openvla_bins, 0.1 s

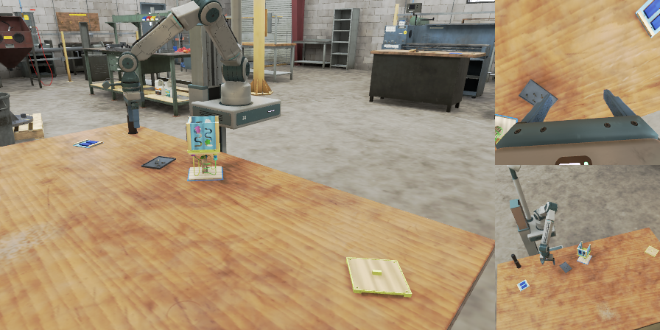R -443 -170 1415, -2 93 36, -44 -33 83, 100. Base. Camera 1231, 0 -94 -35

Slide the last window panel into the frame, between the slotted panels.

113 130 138 128 144 135 231 128 128 128
